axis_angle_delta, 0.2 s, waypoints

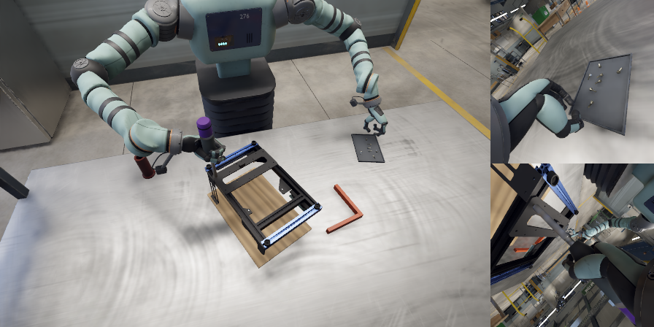R 574 -115 260, 69 69 -21, -72 66 -21, 0, tips 31 55 85, 16 28 62, 5 27 62. L 367 492 19, 8 -12 -99, -82 -58 0, 5, tips 15 -27 90, 15 -52 92, 6 -37 62. Base. Camera 993 -133 744, -63 10 -77, 20 98 -4

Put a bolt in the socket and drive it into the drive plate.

right position: 0.0 -0.1 -0.1; rotation: 0.75 -0.09 -0.66 0.4; thumb: -0.2 0.7 -0.4; index: 0.2 0.8 -2.1; middle: 0.0 1.3 -1.5
left position: 0.0 0.0 0.0; gripper: 0.5; thumb: 0.0 0.0 0.0; index: 0.0 0.1 0.0; middle: 0.0 0.0 0.0
base: 0.0 0.0 0.0
